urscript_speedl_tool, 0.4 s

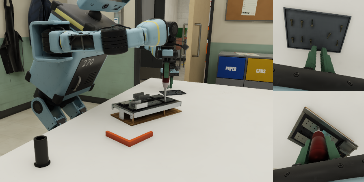R 145 224 1176, 0 100 0, -6 0 -100, 34. L 221 384 1603, 0 100 0, -98 0 -22, 12. Base. Camera 422, 0 25 97, 100 -2 0

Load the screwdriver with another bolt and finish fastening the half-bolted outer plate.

speedl(in_tool([-0.001, 0.000, -0.035, 0.00, 0.00, 0.00]), a=5) # right
rq_move(254) # right
speedl(in_tool([0.020, 0.017, -0.022, 0.01, -0.01, 0.21]), a=5) # left
rq_move(228) # left
set_base([0.000, 0.000, 0.000])
